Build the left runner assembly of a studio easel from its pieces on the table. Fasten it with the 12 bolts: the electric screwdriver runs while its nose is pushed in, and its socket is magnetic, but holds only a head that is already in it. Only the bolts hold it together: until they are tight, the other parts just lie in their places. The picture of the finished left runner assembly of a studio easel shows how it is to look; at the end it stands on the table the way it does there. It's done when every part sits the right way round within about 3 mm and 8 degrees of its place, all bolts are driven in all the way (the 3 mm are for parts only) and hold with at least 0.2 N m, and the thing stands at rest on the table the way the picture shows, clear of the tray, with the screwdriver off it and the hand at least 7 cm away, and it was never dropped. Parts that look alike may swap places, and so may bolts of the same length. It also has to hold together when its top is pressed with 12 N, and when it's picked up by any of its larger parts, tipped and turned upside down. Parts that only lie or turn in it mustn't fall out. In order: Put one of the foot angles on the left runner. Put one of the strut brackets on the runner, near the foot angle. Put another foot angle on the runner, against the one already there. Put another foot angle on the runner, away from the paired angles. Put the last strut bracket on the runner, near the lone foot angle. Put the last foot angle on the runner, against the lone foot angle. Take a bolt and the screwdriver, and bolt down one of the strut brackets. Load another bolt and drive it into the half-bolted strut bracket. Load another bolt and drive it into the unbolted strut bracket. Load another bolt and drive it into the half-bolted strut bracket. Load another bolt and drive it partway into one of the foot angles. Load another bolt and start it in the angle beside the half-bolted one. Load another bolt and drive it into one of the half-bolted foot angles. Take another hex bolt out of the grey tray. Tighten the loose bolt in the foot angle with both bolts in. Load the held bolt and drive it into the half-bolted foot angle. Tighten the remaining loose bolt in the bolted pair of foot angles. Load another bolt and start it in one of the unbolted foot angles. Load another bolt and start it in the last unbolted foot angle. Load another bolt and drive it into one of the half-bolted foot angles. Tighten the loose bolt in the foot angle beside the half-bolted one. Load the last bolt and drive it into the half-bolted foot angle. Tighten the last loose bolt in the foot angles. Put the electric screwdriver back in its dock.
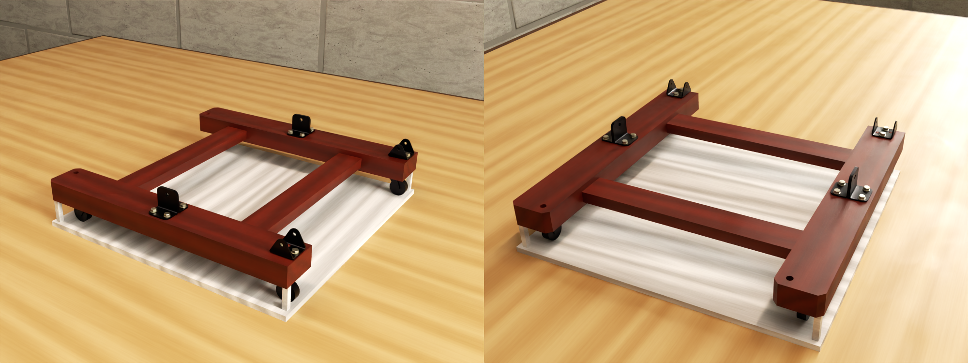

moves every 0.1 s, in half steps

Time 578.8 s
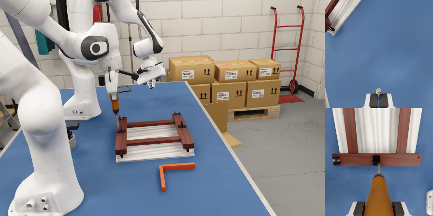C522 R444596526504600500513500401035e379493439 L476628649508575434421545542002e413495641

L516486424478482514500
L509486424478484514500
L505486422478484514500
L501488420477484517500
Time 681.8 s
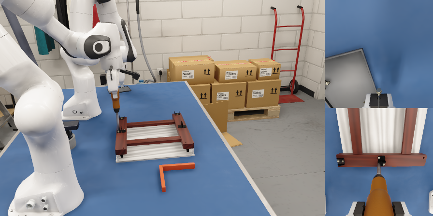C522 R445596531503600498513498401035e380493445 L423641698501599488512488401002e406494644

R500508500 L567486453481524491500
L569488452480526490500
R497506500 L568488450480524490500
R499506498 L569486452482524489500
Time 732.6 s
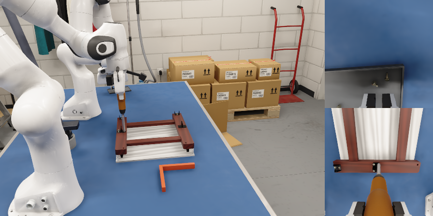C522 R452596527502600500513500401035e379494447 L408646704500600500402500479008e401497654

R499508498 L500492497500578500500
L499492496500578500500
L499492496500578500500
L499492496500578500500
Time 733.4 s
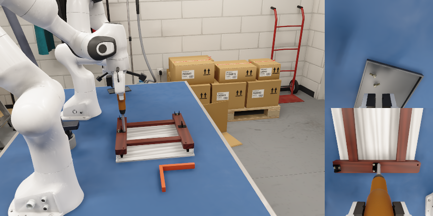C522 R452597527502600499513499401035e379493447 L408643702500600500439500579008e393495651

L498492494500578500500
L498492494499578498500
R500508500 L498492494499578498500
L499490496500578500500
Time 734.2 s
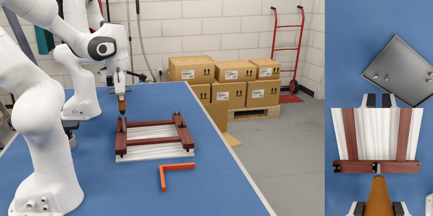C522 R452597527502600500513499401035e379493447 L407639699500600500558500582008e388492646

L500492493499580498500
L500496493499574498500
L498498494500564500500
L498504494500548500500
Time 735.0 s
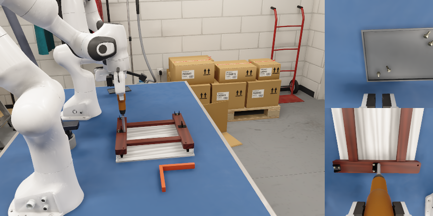C522 R452597527502600500514499401035e379493447 L406639697500600500595500532008e385492645

hold
hold
hold
hold
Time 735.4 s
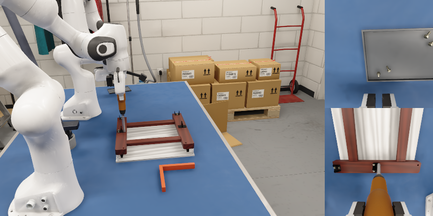C522 R452597527502600500513499401035e379493447 L406639697500600500595500532008e385492645

hold
hold
hold
hold
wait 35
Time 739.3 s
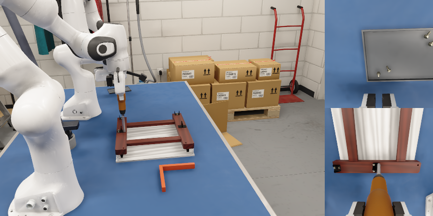C522 R452597527502600500513499401035e379493447 L406639697500600500595500532008e385492645

hold
hold
hold
hold
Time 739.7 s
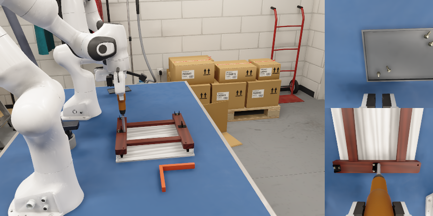C522 R452597527502600500513499401035e379493447 L406639697500600500595500532008e385492645

hold
hold
hold
hold
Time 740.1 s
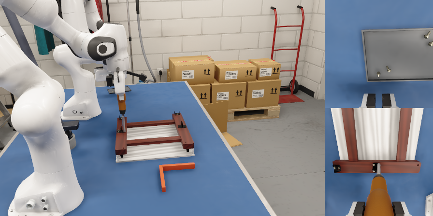C522 R452597527502600500513499401035e379493447 L406639697500600500595500532008e385492645

hold
hold
hold
hold
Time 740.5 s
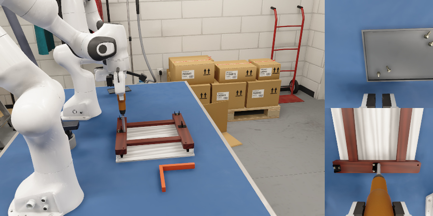C522 R452597527502600500513499401035e379493447 L406639697500600500595500532008e385492645

hold
hold
hold
hold
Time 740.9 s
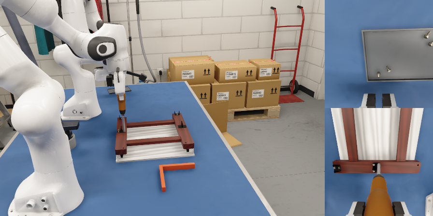C522 R452597527502600500513499401035e379493447 L406639697500600500595500532008e385492645

hold
hold
hold
hold
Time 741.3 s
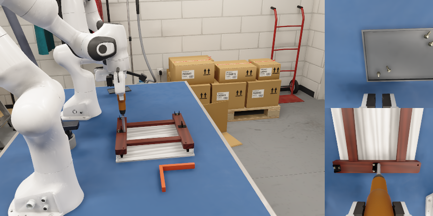C522 R452597527502600500513499401035e379493447 L406639697500600500595500532008e385492645

hold
hold
hold
hold
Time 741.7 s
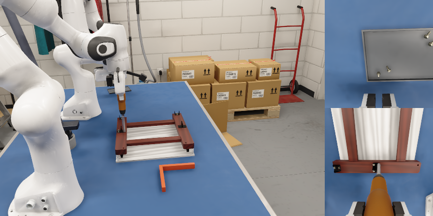C522 R452597527502600500513499401035e379493447 L406639697500600500595500532008e385492645

hold
hold
hold
hold
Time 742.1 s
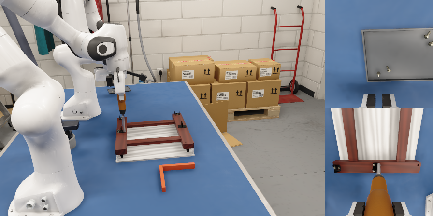C522 R452597527502600500513499401035e379493447 L406639697500600500595500532008e385492645

hold
hold
hold
hold
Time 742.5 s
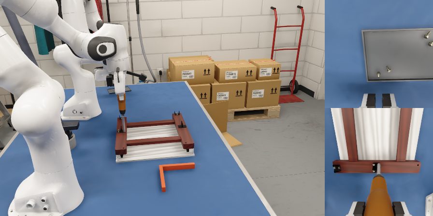C522 R452597527502600500513499401035e379493447 L406639697500600500595500532008e385492645

hold
hold
hold
hold
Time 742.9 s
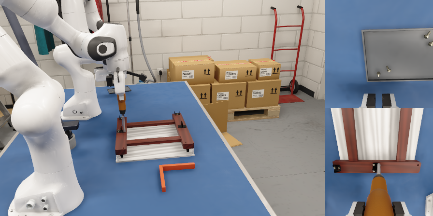C522 R452597527502600500513499401035e379493447 L406639697500600500595500532008e385492645

hold
hold
hold
hold
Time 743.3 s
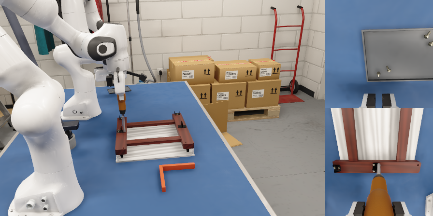C522 R452597527502600500513499401035e379493447 L406639697500600500595500532008e385492645

hold
hold
hold
hold
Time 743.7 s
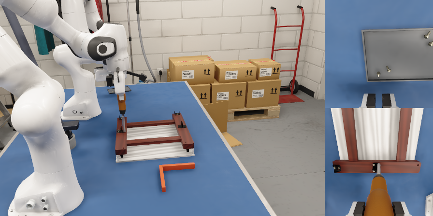C522 R452597527502600500513499401035e379493447 L406639697500600500595500532008e385492645

hold
hold
hold
hold
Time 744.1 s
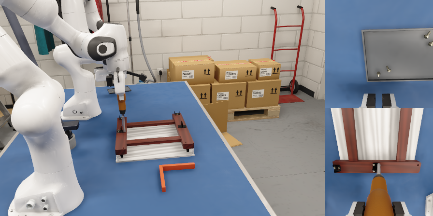C522 R452597527502600500513499401035e379493447 L406639697500600500595500532008e385492645

hold
hold
hold
hold
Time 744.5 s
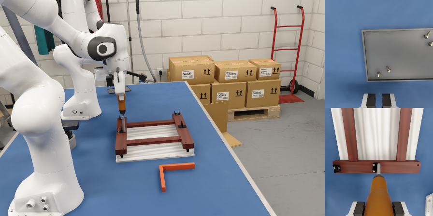C522 R452597527502600500513499401035e379493447 L406639697500600500595500532008e385492645

hold
hold
hold
hold
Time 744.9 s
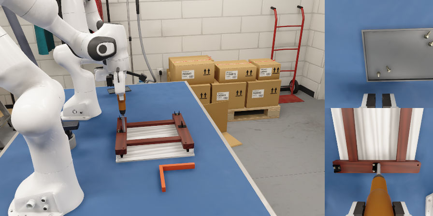C522 R452597527502600500513499401035e379493447 L406639697500600500595500532008e385492645

hold
hold
hold
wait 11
R499502498 L500502500500498500500
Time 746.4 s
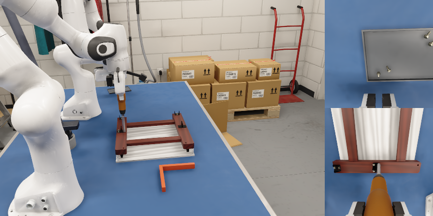C522 R452597527502600500513499401035e379493447 L406639697500600500595500532008e385492645

R499496498 L501508502500496500500
R497492500 L500518503500494500500
R497486500 L498528504500492500500
R498480501 L498534504500492500500
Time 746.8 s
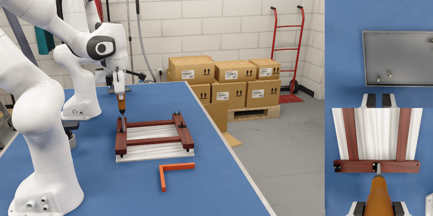C522 R451596526503600500513500401035e377494446 L406642697500600500593500536008e384494650

R500484500 L497532502500492500500
R499492506 L497524502
R498494514 L497514500
R498498521497500500500 L500508500
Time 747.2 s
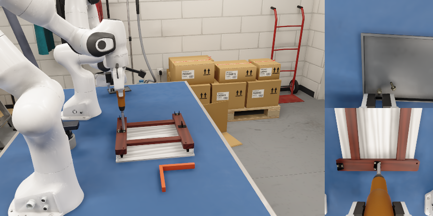C522 R451593528502600500513500401035e377494446 L406648698500600500592500540008e385498657

R497502522 L500506500
R497506517 L502506499
R497510510 L500506500500498500500
R500510503 L501506502
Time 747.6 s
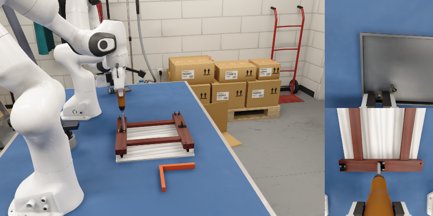C522 R451595531502600499513498401035e381493449 L406649698500600500592500540008e386499659

R500510500 L500504500
R502508499 L500502500500500500492
R500510500
R500510500
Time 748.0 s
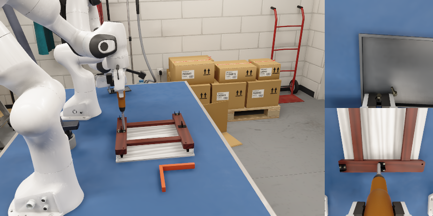C522 R451596532502600499513499401035e382493449 L406650698500600500592500540006e386500659

hold
hold
R498508497 L500500503
L496500505
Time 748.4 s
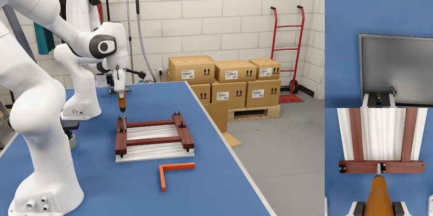C522 R451596532504600499513498401035e381493449 L406650698500600500592500540006e386500659

L496500508
R499508498 L496500508
R500508500 L496500508
L498500507
